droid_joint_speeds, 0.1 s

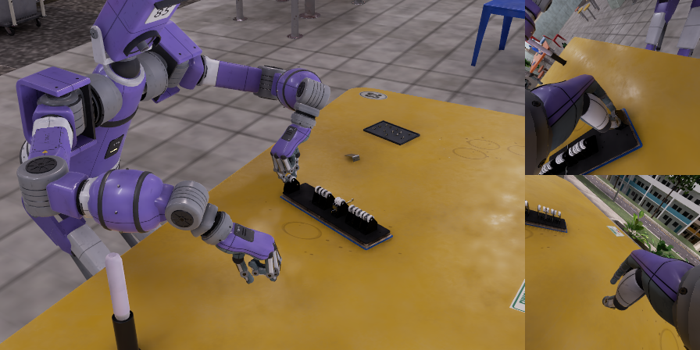R joints 120 53 -86 76 100 -47 -11, 668 -254 101, 6 13 -99, 87 49 11, 17, tips 15 24 125, 15 70 125, 6 43 74, -10 40 66. L joints 89 54 -49 105 100 -88 -67, 467 191 58, 12 7 -99, 32 94 10, 5, tips 15 -33 124, 16 -61 126, 7 -45 63, -10 -44 55. Torso joints 292. Base. Camera 1268 -1135 905, -49 73 -48, 84 54 -3

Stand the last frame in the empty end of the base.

[0.00, 0.00, 0.00, 0.00, 0.00, 0.00, 0.00, 0.83, 0.000, 0.000, 0.000, 0.000, 0.000, 0.000, 0.000, 0.000, 0.000, 0.000, 0.000, 0.000, 0.00, 0.00, 0.00, 0.00, 0.00, 0.00, 0.00, 1.00, -0.010, 0.050, 0.010, -0.010, -0.040, 0.010, 0.000, 0.000, 0.000, 0.000, 0.000, 0.000, 0.000, 0.000, 0.000, 0.00]
